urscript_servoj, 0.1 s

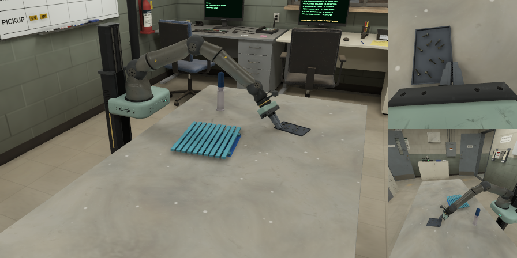R joints -5 60 0 67 -50 18 -115, 839 21 19, 65 -17 -74, -27 -96 -1, 3. Torso joints 431. Base. Camera 1150 -1534 725, -40 81 -42, 90 44 -2
servoj([-0.0881, 1.0554, 0.0065, 1.1771, -0.8777, 0.3160, -2.0120])
rq_move(249)
set_torso([0.431])
set_base([0.000, 0.000, 0.0000])

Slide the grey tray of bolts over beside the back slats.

servoj([-0.0858, 1.0405, 0.0017, 1.2050, -0.8816, 0.3140, -2.0127])
rq_move(255)
set_base([0.000, 0.000, -0.0001])
